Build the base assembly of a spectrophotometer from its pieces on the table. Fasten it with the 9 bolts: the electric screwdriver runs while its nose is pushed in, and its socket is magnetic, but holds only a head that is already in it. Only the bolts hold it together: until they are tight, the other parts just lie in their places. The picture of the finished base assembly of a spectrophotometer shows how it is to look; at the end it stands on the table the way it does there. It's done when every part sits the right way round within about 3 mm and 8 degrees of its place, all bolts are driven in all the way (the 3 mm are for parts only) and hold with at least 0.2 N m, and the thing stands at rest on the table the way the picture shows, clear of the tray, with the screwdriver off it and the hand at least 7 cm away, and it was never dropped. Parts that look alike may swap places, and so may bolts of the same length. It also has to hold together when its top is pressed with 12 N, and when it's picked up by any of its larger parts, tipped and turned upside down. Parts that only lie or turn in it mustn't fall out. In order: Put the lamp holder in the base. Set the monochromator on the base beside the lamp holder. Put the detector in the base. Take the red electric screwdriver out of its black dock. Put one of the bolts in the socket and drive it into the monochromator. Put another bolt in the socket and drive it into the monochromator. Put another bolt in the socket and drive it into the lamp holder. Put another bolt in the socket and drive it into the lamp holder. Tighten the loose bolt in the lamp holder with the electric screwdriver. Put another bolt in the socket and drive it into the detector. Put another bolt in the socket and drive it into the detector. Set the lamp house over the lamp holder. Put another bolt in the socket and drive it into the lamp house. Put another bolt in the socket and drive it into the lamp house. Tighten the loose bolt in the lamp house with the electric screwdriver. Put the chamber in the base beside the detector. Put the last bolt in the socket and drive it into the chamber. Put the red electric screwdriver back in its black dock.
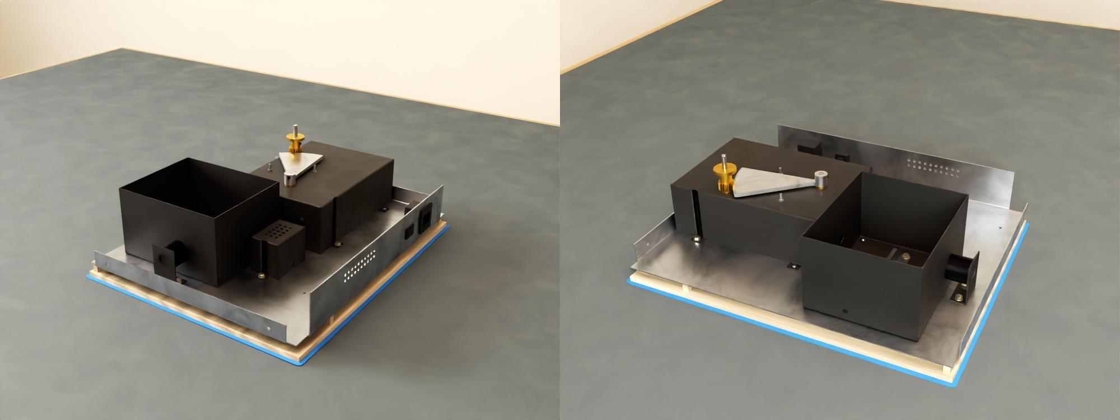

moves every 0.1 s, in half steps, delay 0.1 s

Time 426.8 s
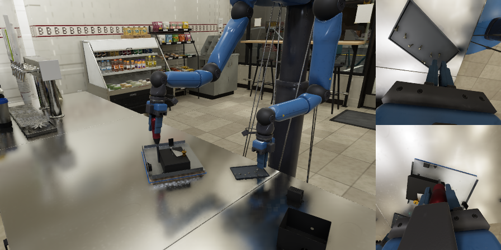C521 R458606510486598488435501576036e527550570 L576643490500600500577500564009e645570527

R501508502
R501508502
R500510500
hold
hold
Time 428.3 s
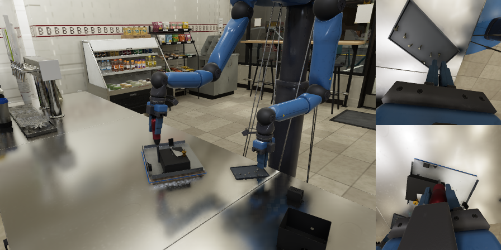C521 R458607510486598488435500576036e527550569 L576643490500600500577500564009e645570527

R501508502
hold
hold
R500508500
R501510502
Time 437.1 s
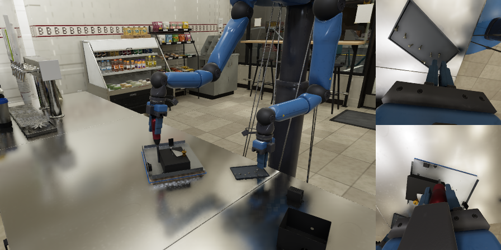C521 R458607510486598488435500576036e527550569 L576643490500600500577500564009e645570527

R500498500 L500502500
R500494500 L500506500
R500486500 L500512500
R497476500 L498516501
R497460500 L501516502
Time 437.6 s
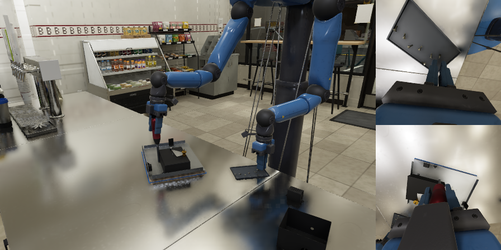C521 R458605510486598488435500576036e527550569 L575645490501600500577499564009e644570527

R497450500 L501514502500502500500
R496442498 L501514502
R497438500 L500510500
R500450500 L500508500
R500466500 L500504500
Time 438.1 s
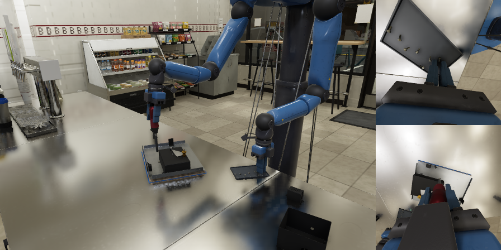C521 R457591510486598488435500576036e525548568 L575649490501600500578499563009e644570527

R500480500
hold
L500502500
L500502500500500500491
hold
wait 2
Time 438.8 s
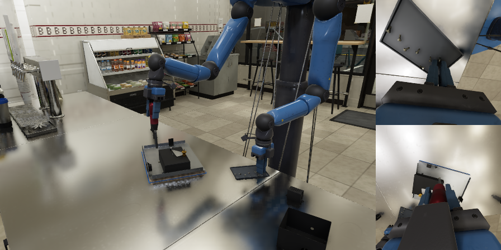C521 R457588510486598488435500576036e525548568 L575649490501600500578500563009e643570527

hold
hold
hold
hold
hold
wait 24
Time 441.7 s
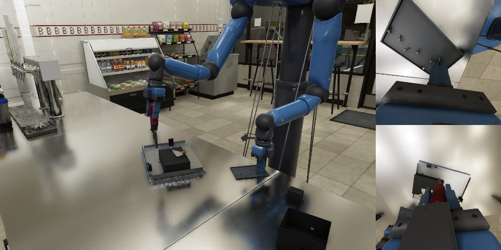C521 R457588510486598488435500576036e525548568 L575649490500600500578500563002e643570526

hold
hold
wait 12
R509494488494498499500 L501496502
R523490473485496496500 L501488502
R546494461478492491500 L497478500501498502500
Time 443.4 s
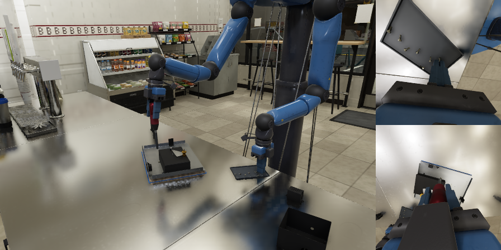C521 R458588508487598484434503575036e525548568 L575648490501600500578499563002e643570527

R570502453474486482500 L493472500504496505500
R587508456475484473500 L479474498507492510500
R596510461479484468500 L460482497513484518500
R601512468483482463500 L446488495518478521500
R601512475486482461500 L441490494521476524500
